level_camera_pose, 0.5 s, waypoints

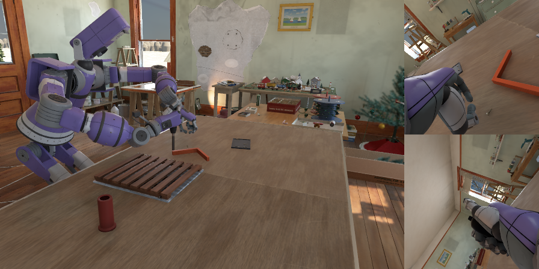R -106 227 1146, 10 -33 94, 98 -11 -15, 0, tips 67 95 79, 21 34 77, 5 29 63, -11 28 59. L -62 413 1355, 3 100 -1, -98 3 19, 0, tips 17 -36 106, 19 -58 108, 6 -44 74, -10 -40 66. Base. Camera 1237, 1 29 96, 100 -2 0
R473557536510467594598489485000t500500500i500500500m500500500r500500500 L485603589503600499402503519000t500500500i500500500m500500500r500500500 B500500500

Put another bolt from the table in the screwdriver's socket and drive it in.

R473557537510467594598489485000t497501500i500500496m500502498r500501499 L483605589503600500401503484000i500499500
